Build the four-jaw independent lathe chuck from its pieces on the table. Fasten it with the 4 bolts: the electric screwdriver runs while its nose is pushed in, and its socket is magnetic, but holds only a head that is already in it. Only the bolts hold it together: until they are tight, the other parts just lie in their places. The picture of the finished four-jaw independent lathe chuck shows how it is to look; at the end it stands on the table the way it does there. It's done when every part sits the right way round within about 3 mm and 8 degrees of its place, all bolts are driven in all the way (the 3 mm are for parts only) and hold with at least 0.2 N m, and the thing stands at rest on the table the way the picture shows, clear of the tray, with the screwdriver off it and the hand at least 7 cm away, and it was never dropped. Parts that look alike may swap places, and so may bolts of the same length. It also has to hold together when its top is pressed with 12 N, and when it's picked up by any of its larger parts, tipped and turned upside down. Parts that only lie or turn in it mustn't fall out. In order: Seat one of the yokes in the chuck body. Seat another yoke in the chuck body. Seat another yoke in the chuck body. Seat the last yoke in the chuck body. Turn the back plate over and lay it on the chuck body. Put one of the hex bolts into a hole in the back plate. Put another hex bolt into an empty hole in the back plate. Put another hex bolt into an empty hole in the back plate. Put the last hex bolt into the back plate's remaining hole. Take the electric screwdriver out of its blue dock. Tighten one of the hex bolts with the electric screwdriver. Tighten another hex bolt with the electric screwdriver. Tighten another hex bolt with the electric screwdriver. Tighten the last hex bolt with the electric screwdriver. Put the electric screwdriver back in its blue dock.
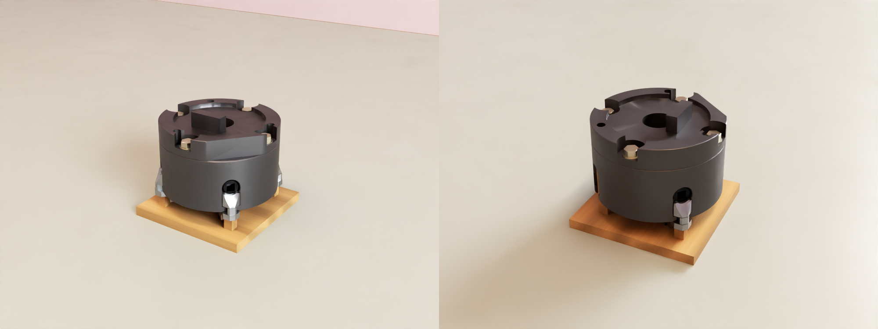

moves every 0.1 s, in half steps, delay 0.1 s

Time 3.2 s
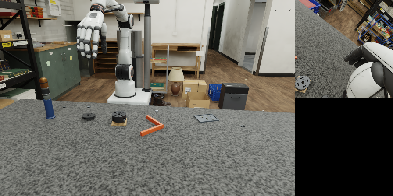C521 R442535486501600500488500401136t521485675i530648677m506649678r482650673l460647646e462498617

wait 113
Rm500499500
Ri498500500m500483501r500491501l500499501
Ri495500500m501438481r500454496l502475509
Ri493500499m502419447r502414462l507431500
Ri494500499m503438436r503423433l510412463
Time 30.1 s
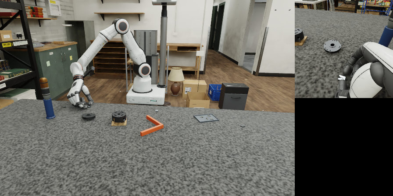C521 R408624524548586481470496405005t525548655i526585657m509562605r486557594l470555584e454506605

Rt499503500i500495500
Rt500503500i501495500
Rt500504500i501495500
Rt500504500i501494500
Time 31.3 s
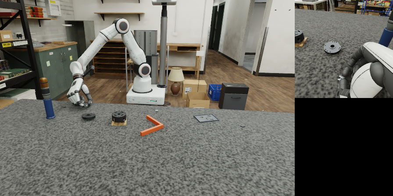C521 R408621524548586481470496405000t524550655i526579657m509562597r486557587l470557578e456505606

R501478502t501507497m500500496r500501496l500501497
R502484499m500500496r500501496l500501497
R502490499m500500496r500501497l500501497
Rm500501497r499502498
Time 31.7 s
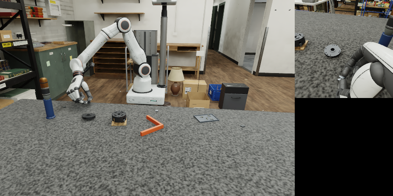C521 R408617524548586481470496405000t524550655i526579657m509562592r486558582l469558574e458504607

Rm500501497r499502498l500501498
Rm500502498
Rm500501499r500502499
Rr500502499
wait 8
Ri501494497
hold
hold
hold
Rt502507497
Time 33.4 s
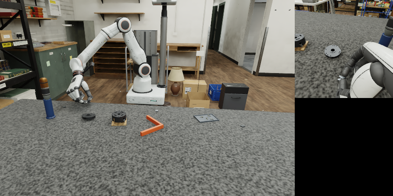C521 R408617524548586481470496405000t524550655i526579657m509564589r486561579l469560572e458504607

hold
hold
Rt501507497
hold
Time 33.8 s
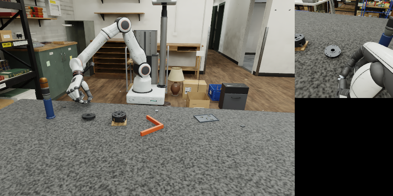C521 R408617524548586481470496405000t525550655i526579657m509564589r486561579l469560572e458504607

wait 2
R506496494499496503500
R515494485500492504500
R530488466503484510500
R543482448503474514500
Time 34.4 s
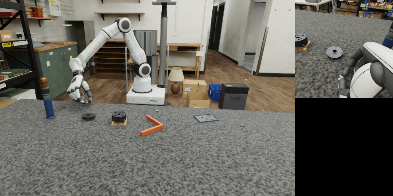C521 R411616521546587485476496403000t525550655i526579657m509564589r486561579l469560572e459504606

R553476433502466521500
R558470426502460526500
R566468420501458527500
R573468416499456528500
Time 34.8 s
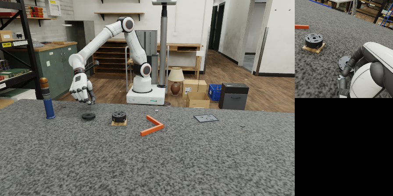C521 R424611505532595498506496400000t525550655i526579657m509564589r486561579l469560572e464503601

R574472418497458529500
R573472416495458530500
R565478427494462526500
R557480438493468522500
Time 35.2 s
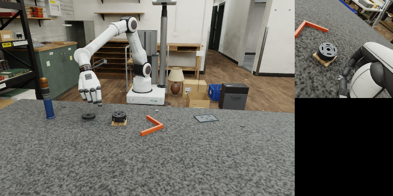C521 R438606488510599503538500407000t525550655i526579657m509564589r486561579l469560572e470504594

R547484452492476515500
R533490469494484510500
R518496486496492505500
hold
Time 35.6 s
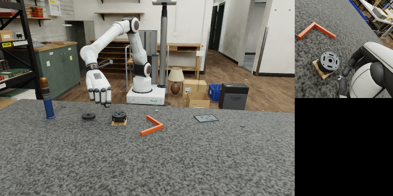C521 R446604480500600501550501413000t525550655i526579657m509564589r486561579l469560572e472504591

hold
hold
hold
Rt500507497
hold
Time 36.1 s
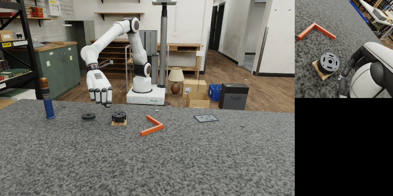C521 R446604480501600500550500413000t525550655i526579657m509564589r486561579l469560572e472504592

hold
hold
hold
hold
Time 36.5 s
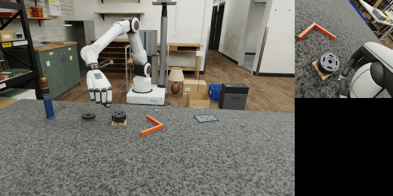C521 R446604480501600500550500413000t525550655i526579657m509564589r486561579l469560572e472504592

hold
hold
Ri501494498
hold
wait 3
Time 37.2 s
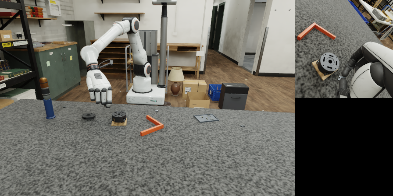C521 R446604480501600500550500413000t525551655i526580658m509564589r486561579l469560572e472504592

hold
Ri501493496
R503494501501502502500
R505492497504504503500
R509488495507510505500
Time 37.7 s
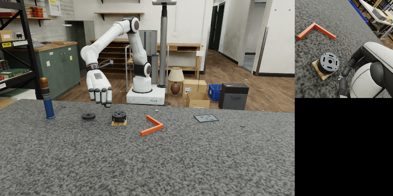C521 R446603480500600501549501413000t525550655i526580658m509564589r486561579l469560572e473504592

R510488493509514509500
R513484491510518510500
R514484488510520510500
R514484488510522510500
